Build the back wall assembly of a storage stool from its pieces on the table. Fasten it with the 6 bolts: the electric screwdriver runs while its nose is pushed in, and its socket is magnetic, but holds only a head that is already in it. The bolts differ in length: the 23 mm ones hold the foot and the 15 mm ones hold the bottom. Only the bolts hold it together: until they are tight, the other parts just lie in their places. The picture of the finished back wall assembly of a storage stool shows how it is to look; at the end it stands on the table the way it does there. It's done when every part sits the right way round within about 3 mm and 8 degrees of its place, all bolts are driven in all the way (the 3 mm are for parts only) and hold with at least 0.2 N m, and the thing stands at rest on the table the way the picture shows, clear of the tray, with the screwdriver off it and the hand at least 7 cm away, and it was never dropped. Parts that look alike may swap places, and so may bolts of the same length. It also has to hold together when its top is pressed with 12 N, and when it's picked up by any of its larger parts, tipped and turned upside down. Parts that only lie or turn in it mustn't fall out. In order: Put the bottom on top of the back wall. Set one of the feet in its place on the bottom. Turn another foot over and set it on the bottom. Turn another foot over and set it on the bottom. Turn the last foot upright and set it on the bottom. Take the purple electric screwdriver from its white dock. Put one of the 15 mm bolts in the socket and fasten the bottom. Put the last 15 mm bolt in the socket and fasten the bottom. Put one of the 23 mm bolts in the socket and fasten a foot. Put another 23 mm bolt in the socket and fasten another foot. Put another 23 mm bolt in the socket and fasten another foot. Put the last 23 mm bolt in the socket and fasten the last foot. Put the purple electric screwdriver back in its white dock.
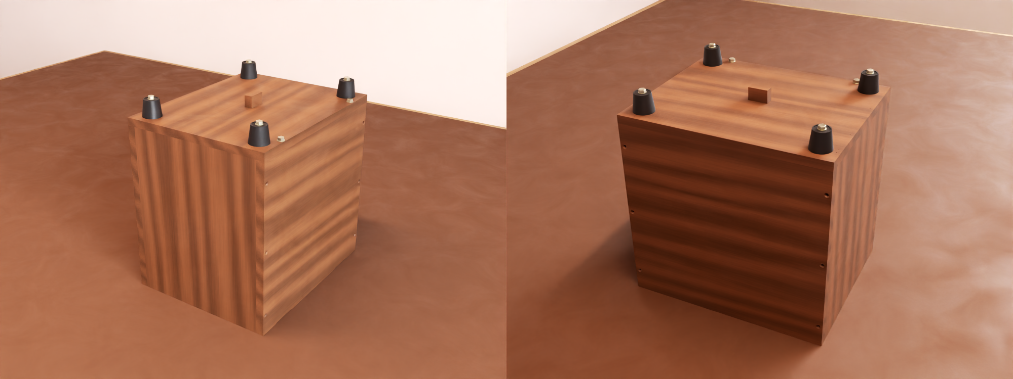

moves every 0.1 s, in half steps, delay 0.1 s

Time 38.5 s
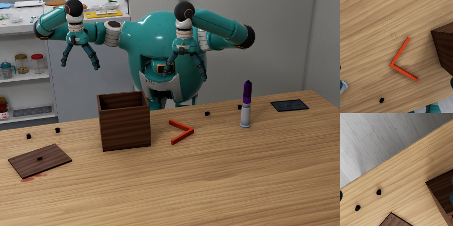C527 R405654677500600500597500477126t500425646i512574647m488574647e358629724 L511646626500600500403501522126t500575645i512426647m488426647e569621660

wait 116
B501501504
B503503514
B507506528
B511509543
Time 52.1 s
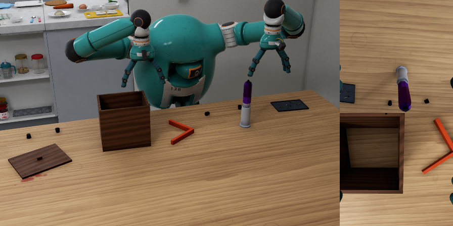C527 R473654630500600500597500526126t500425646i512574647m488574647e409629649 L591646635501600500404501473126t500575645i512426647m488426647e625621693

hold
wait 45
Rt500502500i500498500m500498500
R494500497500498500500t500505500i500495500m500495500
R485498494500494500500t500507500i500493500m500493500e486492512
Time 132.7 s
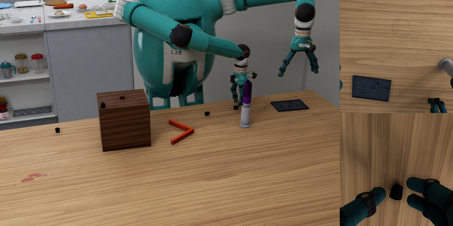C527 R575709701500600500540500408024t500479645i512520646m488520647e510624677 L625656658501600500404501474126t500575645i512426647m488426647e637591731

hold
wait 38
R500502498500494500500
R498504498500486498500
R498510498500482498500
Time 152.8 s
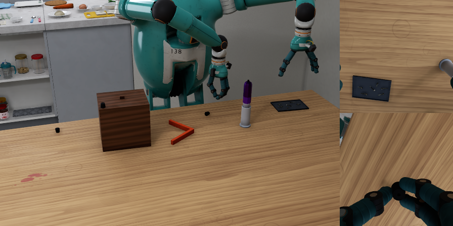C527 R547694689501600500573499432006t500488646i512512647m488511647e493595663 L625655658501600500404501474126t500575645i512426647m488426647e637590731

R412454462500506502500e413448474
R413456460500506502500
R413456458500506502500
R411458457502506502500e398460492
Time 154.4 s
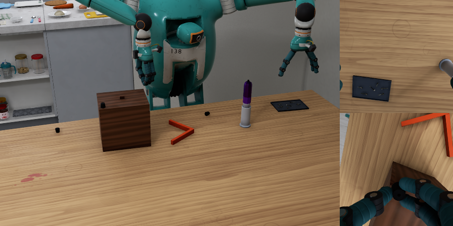C527 R471663654501600500560500420006t500488646i512511647m488511647e406574672 L625655658501600500404501474126t500575645i512426647m488426647e637590731

R477514489500502502500i500496499
R491514495
R500510498
hold
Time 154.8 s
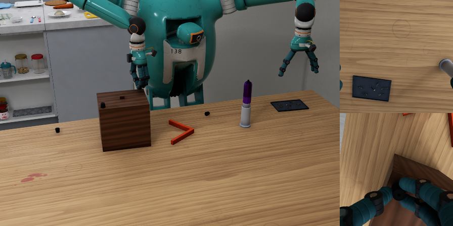C527 R467666652500600500559500419006t500488646i512512647m488511647e402576674 L625655658501600500404501474126t500575645i512426647m488426647e637590731

R502502500
Ri500496498
hold
hold
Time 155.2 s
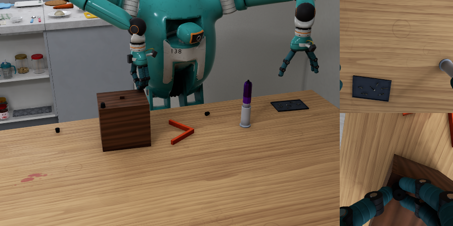C527 R467666652500600500558500419006t500488646i512511647m488511647e403576673 L625655658501600500404501474126t500575645i512426647m488426647e637590731

hold
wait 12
R500502500
R500506500
R500508500
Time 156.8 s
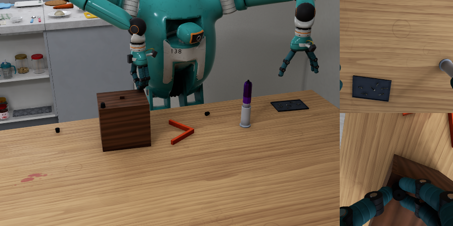C527 R467667652500600500559500419006t500488646i512511647m488511647e403576673 L625655658501600500404501474126t500575645i512426647m488426647e637590731

R500508500
R498506500t500504498i500497499
Rt500501500i500499500m500499500
Rt500499500i500501500m500501500
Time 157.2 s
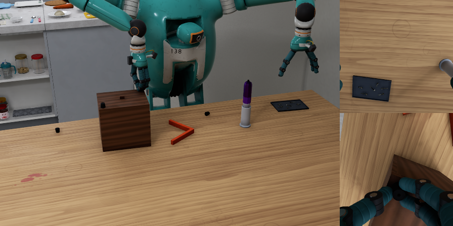C527 R467668652500600500559500419006t500488646i512511647m488511647e403577673 L625655658501600500404501474126t500575645i512426647m488426647e637590731

Rt500498500i500502500m500502500
Rt500497500i500504500m500504500
Rt500496500i500505500m500505500
Rt500493500i500507500m500507500
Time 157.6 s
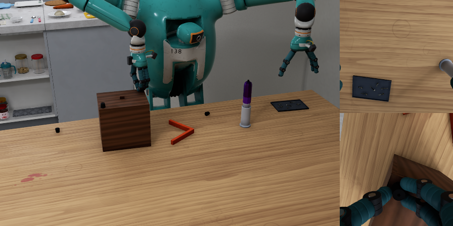C527 R467668652500600500559500419010t500486646i512513647m488513647e403577673 L625655658501600500404501474126t500575645i512426647m488426647e637590731

Ri500505500
hold
hold
R500498500
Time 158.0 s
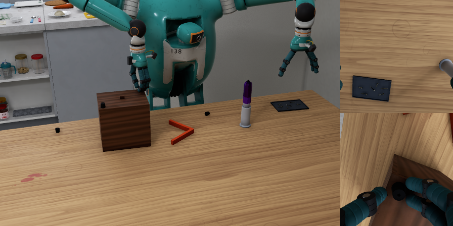C527 R467668652500600500559500419023t500479646i512520647m488519647e403577673 L625655658501600500404501474126t500575645i512426647m488426647e637590731

R502490500
R502478502e499486508
R500470502
R500468500
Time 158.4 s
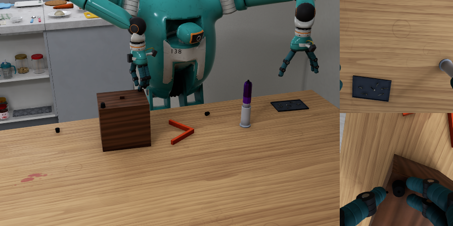C527 R467665652500600500558500419023t500479646i512520647m488520647e403576674 L625655658501600500404501474126t500575645i512426647m488426647e637590731

R500478498
hold
hold
R500500500
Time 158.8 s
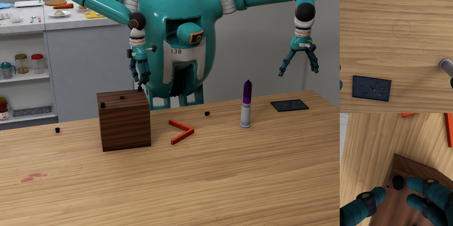C527 R467661652500600500559500419024t500479646i512520647m488520647e402574675 L625655658501600500404501474126t500575645i512426647m488426647e637590731

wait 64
R498498500500502500500
R496494499500508500500
R492486499500516500500
R482478500500530500500
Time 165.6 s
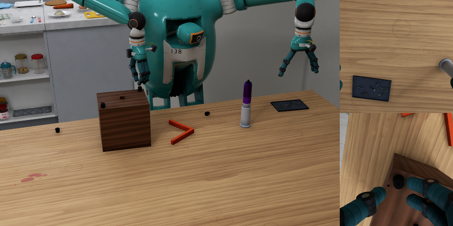C527 R467661652500600500556500417024t500479646i512520647m488520647e401574676 L625655658501600500404501474126t500575645i512426647m488426647e637590731

R468474498500544500500
R448474499500556500500
R430478496500562500500
R418486497500564500500
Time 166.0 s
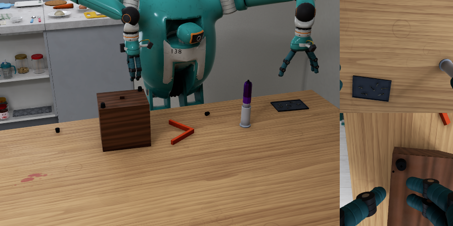C527 R460655652500600500528500404024t500479646i512520647m488520647e395575682 L625655658501600500404501474126t500575645i512426647m488426647e637590731

R414496496502566500500
R412508494502566502500
R412518492500566502500
R414526496500566502500
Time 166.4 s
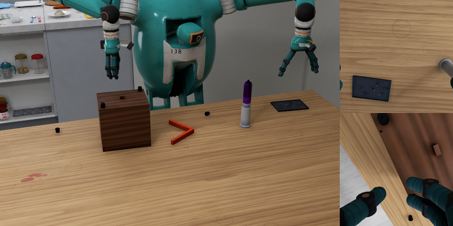C527 R439655651500600500473501404024t500479646i512520647m488520647e381582699 L625655658501600500404501474126t500575645i512426647m488426647e637590731

R411532498500564502500
R413536498500564500500
R415540498500566500500
R418542497500566502500
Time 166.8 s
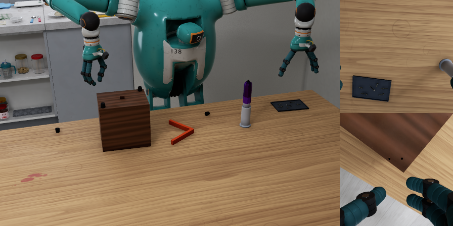C527 R422661651501600501434501425024t500479646i512520647m488520647e376586707 L625655658501600500404501474126t500575645i512426647m488426647e637590731

R422544497500564502500
R423548499500564502500
R423552499500566500500
R428556498500566500500
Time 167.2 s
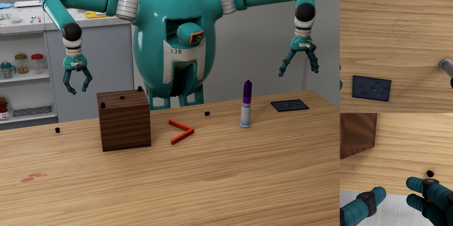C527 R404671650500600501406500465024t500479646i512520647m488520647e374589714 L625655658501600500404501474126t500575645i512426647m488426647e637590731

R432560495498566502500
R438566495498564502500
R444570496500564500500
R452572497500566500500
